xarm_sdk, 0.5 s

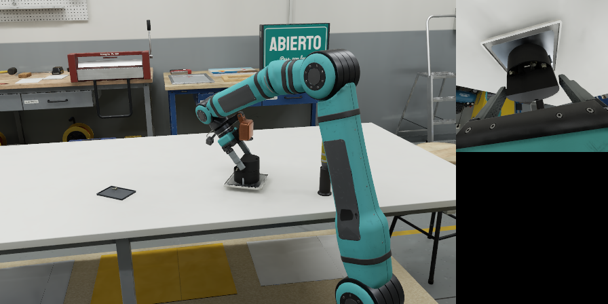R 602 224 92, -27 -52 -81, 89 -45 -1, 105. Camera -814 509 607, 94 -15 -32, -16 -99 -2
arm.set_servo_cartesian([601.6, 224.0, 91.6, -179.6, 35.8, 63.2])
arm.set_gripper_position(811)

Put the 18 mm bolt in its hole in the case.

arm.set_servo_cartesian([607.7, 239.1, 131.9, -179.6, 35.8, 63.2])
